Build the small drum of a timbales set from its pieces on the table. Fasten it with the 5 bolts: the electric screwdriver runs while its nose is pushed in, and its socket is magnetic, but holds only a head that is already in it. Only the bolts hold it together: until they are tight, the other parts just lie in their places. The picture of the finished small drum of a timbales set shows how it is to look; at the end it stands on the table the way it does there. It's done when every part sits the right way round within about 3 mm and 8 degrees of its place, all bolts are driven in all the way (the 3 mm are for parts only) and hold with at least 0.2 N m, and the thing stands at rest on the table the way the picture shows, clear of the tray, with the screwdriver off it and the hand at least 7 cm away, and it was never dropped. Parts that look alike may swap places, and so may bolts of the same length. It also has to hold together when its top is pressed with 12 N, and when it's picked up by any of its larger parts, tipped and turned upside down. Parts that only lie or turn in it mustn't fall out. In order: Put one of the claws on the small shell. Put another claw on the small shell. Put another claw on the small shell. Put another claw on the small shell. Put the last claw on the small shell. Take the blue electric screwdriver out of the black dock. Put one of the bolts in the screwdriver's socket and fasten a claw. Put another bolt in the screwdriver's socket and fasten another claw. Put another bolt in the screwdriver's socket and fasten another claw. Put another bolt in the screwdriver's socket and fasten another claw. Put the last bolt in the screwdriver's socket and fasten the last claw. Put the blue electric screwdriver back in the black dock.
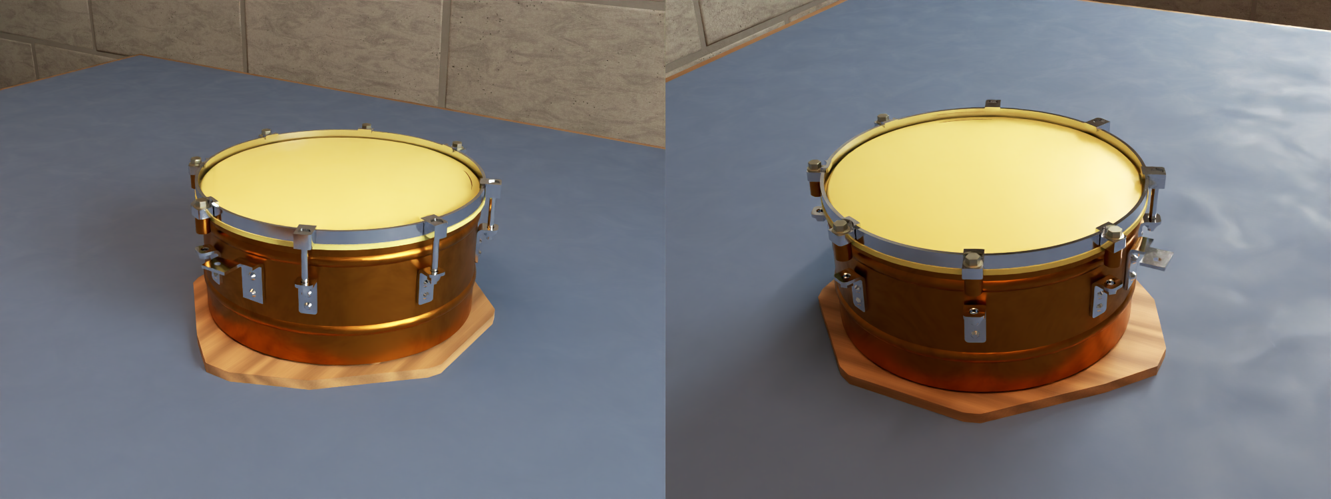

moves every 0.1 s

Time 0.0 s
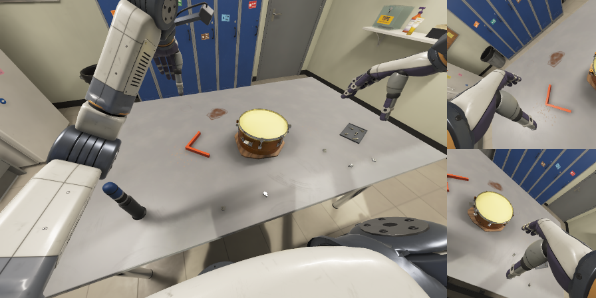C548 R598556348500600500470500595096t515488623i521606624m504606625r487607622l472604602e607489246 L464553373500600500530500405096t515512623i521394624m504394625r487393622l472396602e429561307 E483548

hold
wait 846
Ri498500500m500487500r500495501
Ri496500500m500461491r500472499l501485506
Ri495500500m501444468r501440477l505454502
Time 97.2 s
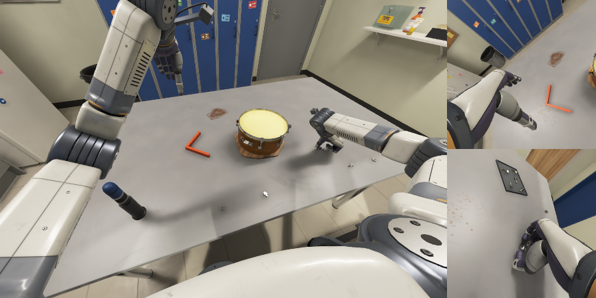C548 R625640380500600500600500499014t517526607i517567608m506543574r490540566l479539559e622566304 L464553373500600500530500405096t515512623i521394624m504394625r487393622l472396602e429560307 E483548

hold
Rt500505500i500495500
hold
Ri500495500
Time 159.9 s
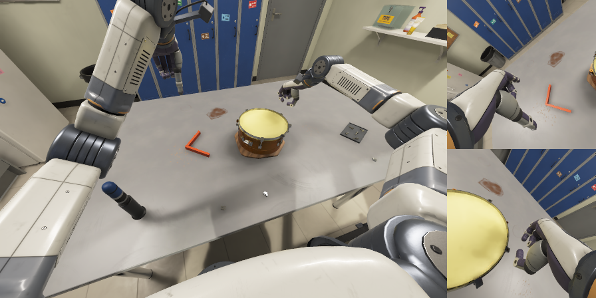C548 R574596415501600501453499588011t517529607i517566608m507543574r490540566l479539560e612556317 L464552373500600500530500405072t515512623i515395624m506455586r489459585l478458589e429560307 E483548

Lm500501490r501501482l501504474
Lm500501497
Lr500500498l501500498
hold
Ll500500498
Ll500500498
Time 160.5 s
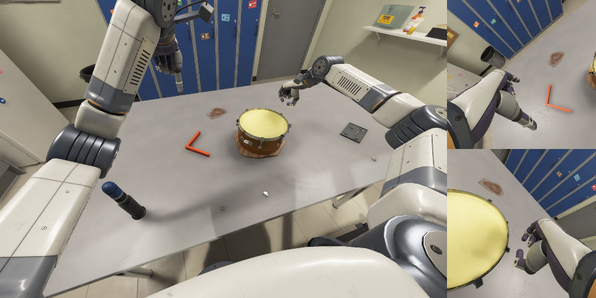C548 R574596415501600501453499588011t517529607i517566608m507543574r490540566l479539560e612556317 L464552374500600500530500405071t515512623i515395624m506457575r490459566l479462562e429560307 E483548

B500498500
B500493500
Ll500499499 B500486500
B500480500
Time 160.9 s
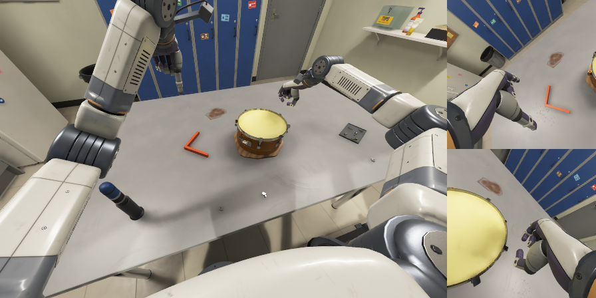C548 R574596415501600502453499588011t517529607i517566608m507543574r490540566l479539560e613556317 L464552374500600500530500405071t515512623i515395624m506457575r490459566l478461560e429560307 E483548

B500473500
B500467500
B500462500
B500457500
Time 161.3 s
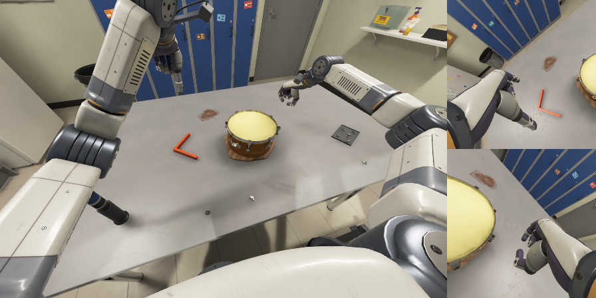C548 R574596415501600502453499588011t517529607i517566608m507543574r490540566l479539560e612556317 L464552374500600500530500405071t515512623i515395624m506457575r490459566l478461560e429560307 E483548

B500451501
R501501500 B500447501
B500442500
B500439500
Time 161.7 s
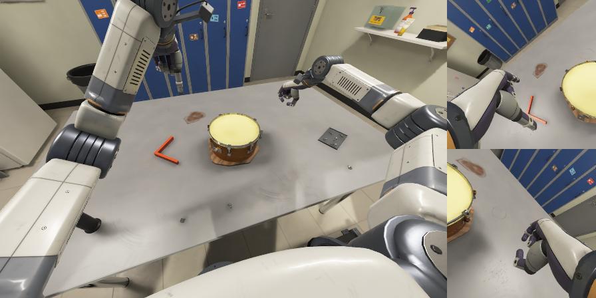C548 R574596415501600502453499588011t517529607i517566608m507543574r490540566l479539560e612556317 L464552374500600500530500405071t515512623i515395624m506457575r490459566l478461560e429560307 E483548

B500436500
B499434500
B499431500
B500429501
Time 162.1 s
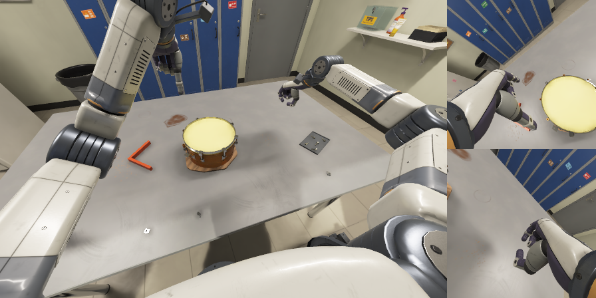C548 R574596415501600502453499588011t517529607i517566608m507543574r490540566l479539560e612556317 L464552374500600500530500405071t515512623i515395624m506457575r490459566l478461560e429560307 E483548

B500428501
B500427500
B500428500
B500430501
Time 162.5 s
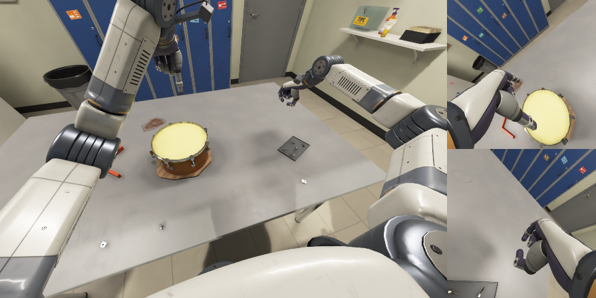C548 R574596415501600501453499588011t517529607i517566608m507543574r490540566l479539560e612556317 L464552373500600500530500405071t515512623i515395624m506457575r490459566l478461560e429560307 E483548

B500431501
B499433500
B499436500
B500439500
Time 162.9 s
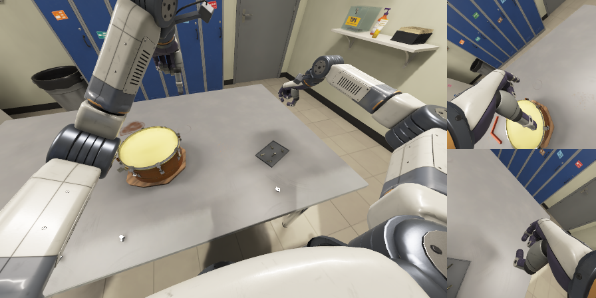C548 R574596415501600501453499588011t517529607i517566608m507543574r490540566l479539560e612556317 L464552374500600500530500405071t515512623i515395624m506457575r490459566l478461560e429560307 E483548

B500443500
B500446500
B500451501
B499455501
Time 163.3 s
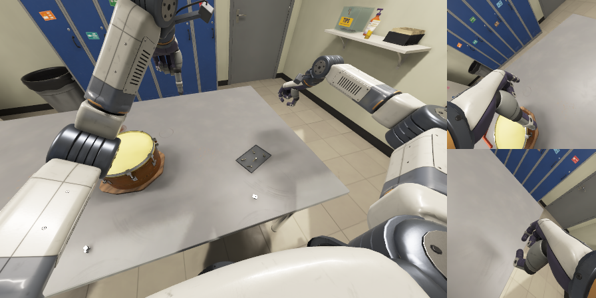C548 R574596415501600501453499588011t517529607i517566608m507543574r490540566l479539560e612556317 L464552373500600499530500405071t515512623i515395624m506457575r490459566l478461560e429560307 E483548

B499461500
B500466500
B500473500
B500479500
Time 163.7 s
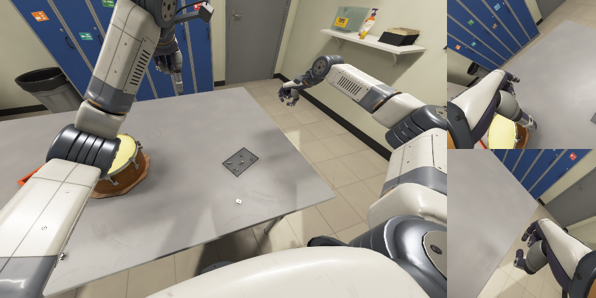C548 R574596415501600501453499588011t517529607i517566608m507543574r490540566l479539560e612556317 L464552373500600499530500405071t515512623i515395624m506457575r490459566l478461560e428560307 E483548

B500485500
B500491500
hold
hold
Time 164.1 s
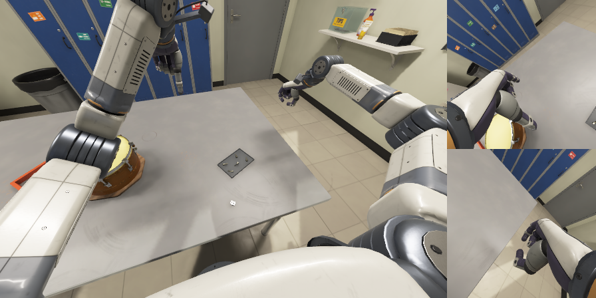C548 R574596415501600501453499588011t517529607i517566608m507543574r490540566l479539560e612556317 L464552373500600500530500405071t515512623i515395624m506457575r490459566l478461560e428560307 E483548

hold
hold
hold
hold
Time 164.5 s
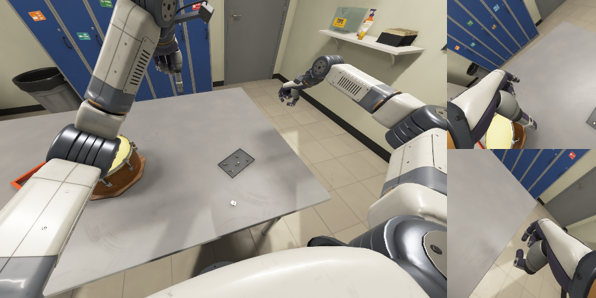C548 R574596415501600501453499588011t517529607i517566608m507543574r490540566l479539560e612556317 L464552374500600500530500405071t515512623i515395624m506457575r490459566l478461560e429560307 E483548

hold
hold
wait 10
E504500
E522500
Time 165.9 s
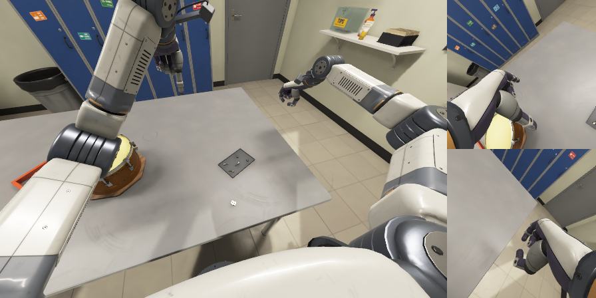C548 R576596414501600501454499589011t517529607i517566608m507543574r490540566l479539560e613556316 L465552374500600500529500404071t515512623i515395624m506457575r490459566l478461560e429560308 E483548

E552500
E587500
E614500
E628500
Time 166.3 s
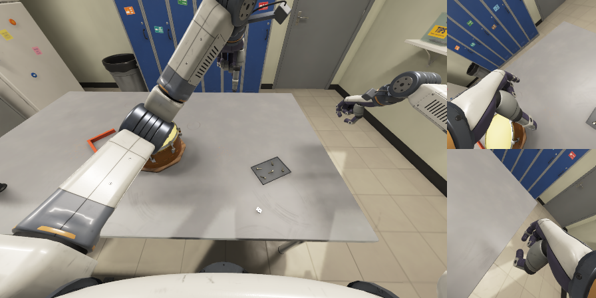C548 R636596374502600501489499599011t517529607i517566608m507543574r490540566l479539560e635556269 L518552377500600500492500400071t515512623i515395624m506457575r490459566l478461560e461560328 E505548

E626500
E609500
E577500
hold
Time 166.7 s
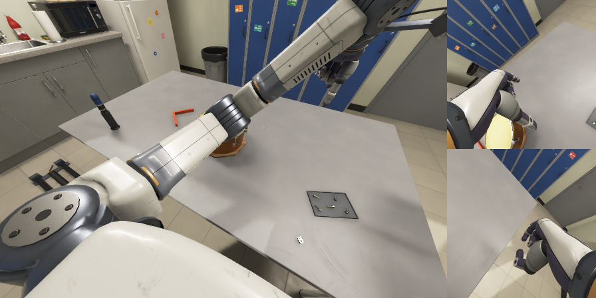C548 R682596302502600500533499594011t517529607i517566608m507543574r490540566l479539560e636556207 L578552355500600500450500414071t515512623i515395624m506457575r490459566l478461560e505560336 E530548

hold
hold
hold
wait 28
Lt500497501i500506502
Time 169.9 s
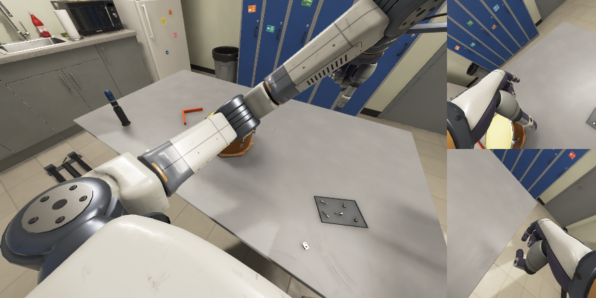C548 R685596295502600500537499593011t517529607i517566608m507543574r490540566l479539560e635556203 L582552352500600500447500416071t515512623i515395624m506457575r490459566l478461560e508560336 E532548

R500494500 L498495501t500488501i500517498e497494503
R499486500 L495490503500501501500i500516498e492486507
R493476499 L489488513502506504500t500489500i500511493e484479513
R485469496500499500500 L482490525504511508500t500491495i501512484e475475518
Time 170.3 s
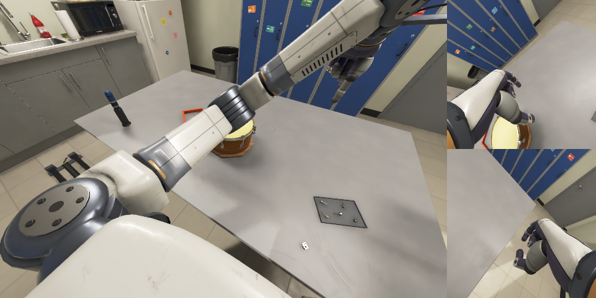C548 R682590295502600500537499593011t517529607i517566608m507543574r490540566l479539560e635555202 L578550356495600502442499419047t515498624i515415620m506457575r490459566l478461560e505556339 E532548

R473471492e498495483 L474493534505515512500t500489489i501511486e467472520
R462477489500498500500 L468496537504516513500t500488483i501509491e462472520
R456484486 L464498535502516512500t501490487i501509498e459474517
R454485487500498500500e495496475 L464496530500515511500t501488493i501505500e462477514
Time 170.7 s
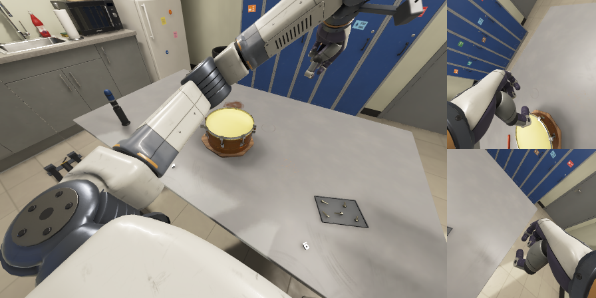C548 R666579290502600500534499594011t517529607i517566608m507543574r490540566l479539560e633552193 L564546371478597510425490434025t516483608i517429608m506457575r490459566l478461560e489542347 E532548

R452489486 L459499527499514510500t501490498i501505500
R452491487500498501500 L457500525498513509500t500498499i501505499m500500499r500500499
R452494487 L456503524497511508500t500494497i502512495m500500497r500500497l501500498
R453493487499498501500 L455502524497510507500t501486494i503517491m500500497l501500497e467498507
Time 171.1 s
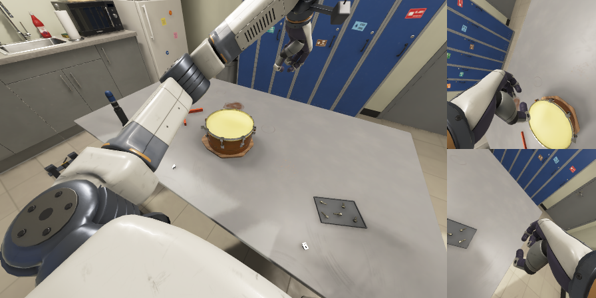C548 R646577284502600500532499595011t517529607i517566608m507543574r490540566l479539560e631552183 L545548382468594512417478450011t517474605i519439604m506457572r490459564l479461558e476542352 E532548

R456492486500498501500e495499485 L453502521496509506500t502482494i503515493m500500497r500500497e462494506
R458491487500498501500 L451500519495509505500t500503502i498490505m500500502r500500502l500500502
R466493490 L450501516495508504500t500510505i497485507r500500502l500500502e460495503
R476497492 L450504514495507503500i497487505r500500502
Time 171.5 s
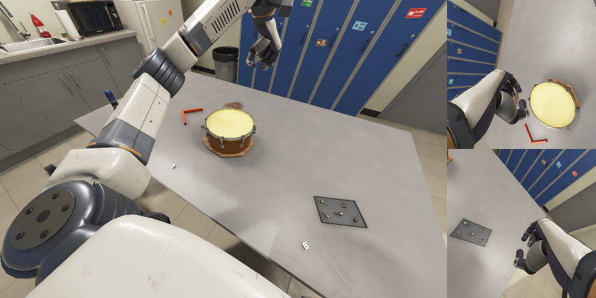C548 R630574279502600501530499595011t517529607i517566608m507543574r490540566l479539560e629551178 L524548390463592510413469462011t517472606i518435607m506457574r490459565l479461559e459540354 E532548

R487498496 L449504513495506502500r500500501l500500501e458499499
R495499499 L449505510494506501500e458499497
L448504509494505500500i500499501
L449503507494504499500
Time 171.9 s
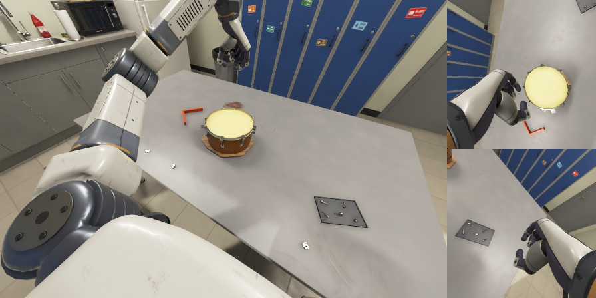C548 R627573279502600501530499595011t517529607i517566608m507543574r490540566l479539560e629551177 L502550394463593506410466472014t518474607i517432608m506457574r490460566l478461560e441540353 E532548

L449504505494504498500
L448504503495503497500
L448504502495502496500e462507488
Re500499500 L447504501495501496500
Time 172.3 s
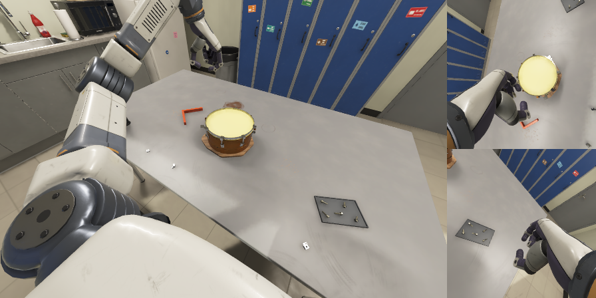C548 R628572279502600500530499595011t517529607i517566608m507543574r490540566l479539560e629550177 L480551395468595500407468479014t518474607i518432608m506457574r490460566l478461560e425543349 E532548

L447506499496500495500
L449508496497499494500
L448510494498498494500
L447510492498497494500
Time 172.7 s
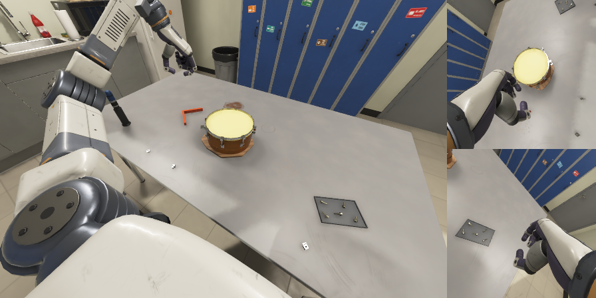C548 R628573279501600500530499595011t517529607i517566608m507543574r490540566l479539560e629551177 L458555393476597496405476478014t518474607i518432608m506457574r490460566l478461560e408548341 E532548

L448512491499496493500
L450513490499495493500
L451516488500495493500
L453519487501494493500
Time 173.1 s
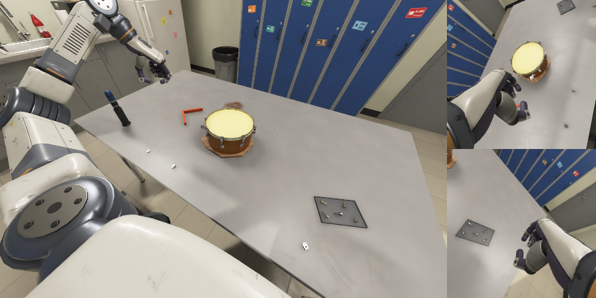C548 R628573279501600500530499595011t517529607i517566608m507543574r490540566l479539560e629551177 L437562388487599495405486472014t518474607i518432608m506457574r490460566l478461560e391551326 E532548

L455523485502493493500
L457527484502492494500e468498450
L461531485502492495500
L464535487503493495500
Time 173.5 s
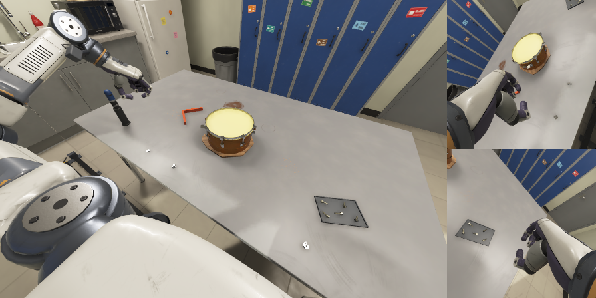C548 R628572279502600501530499595011t517529607i517566608m507543574r490540566l479539560e629551177 L419573382496600497408495461014t518474607i518432608m506457574r490460566l478461560e378549305 E532548

L470540488503494496500
L474545489502494497500
L480548493e493503478
L485551497501498499500
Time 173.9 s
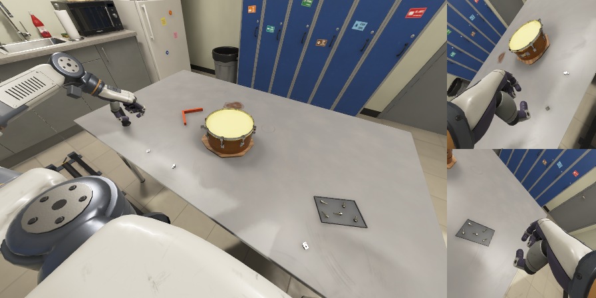C548 R628574279502600500530499595011t517529607i517566608m507543574r490540566l479539560e629551177 L409594378500600499411500455014t518474607i518432608m506457574r490460566l478461560e373550291 E532548

L490552499
L494553499
L498550500
L499551501
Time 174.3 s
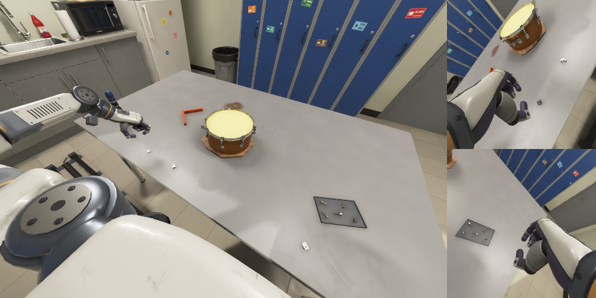C548 R628574279502600500530499595011t517529607i517566608m507543574r490540566l479539560e629551177 L407617378500600500411500454014t518474607i518432608m506457574r490460566l478461560e373551291 E532548

L499551501
L499548500
L500537499
L500526499
